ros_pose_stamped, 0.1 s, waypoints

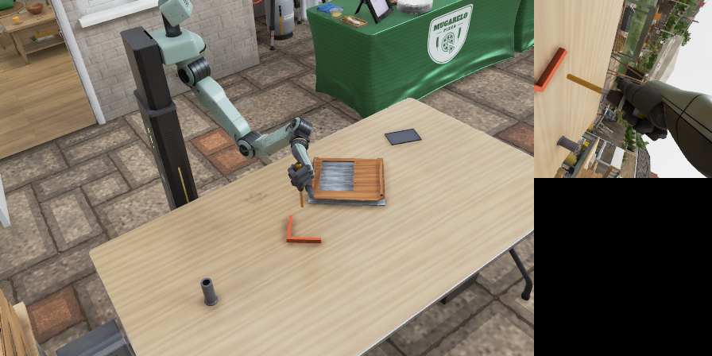R 124 -713 246, -91 -25 -33, 27 -96 -2, 0, tips 78 115 95, 28 44 93, 7 40 77, -15 40 71. Base. Camera -449 -1860 1331, 31 71 -63, 88 -47 -10
pose: {position: {x: 0.1239, y: -0.7129, z: 0.2460}, orientation: {x: 0.807, y: 0.115, z: -0.575, w: 0.071}}
gripper: {position: 0.0000}
thumb: {thumb_x: 0.0781, thumb_y: 0.1152, thumb_z: 0.0946}
index: {index_x: 0.0279, index_y: 0.0443, index_z: 0.0931}
middle: {middle_x: 0.0071, middle_y: 0.0399, middle_z: 0.0772}
ring: {ring_x: -0.0146, ring_y: 0.0399, ring_z: 0.0711}
base: {forward: 0.0000, left: 0.0000, turn_left: 0.000}

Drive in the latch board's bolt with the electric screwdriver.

pose: {position: {x: 0.2169, y: -0.6914, z: 0.2349}, orientation: {x: 0.806, y: 0.113, z: -0.576, w: 0.070}}
gripper: {position: 0.0006}
thumb: {thumb_x: 0.0793, thumb_y: 0.1141, thumb_z: 0.0954}
index: {index_x: 0.0279, index_y: 0.0430, index_z: 0.0888}
middle: {middle_x: 0.0072, middle_y: 0.0408, middle_z: 0.0731}
ring: {ring_x: -0.0151, ring_y: 0.0422, ring_z: 0.0687}
base: {forward: -0.0003, left: 0.0000, turn_left: 0.000}
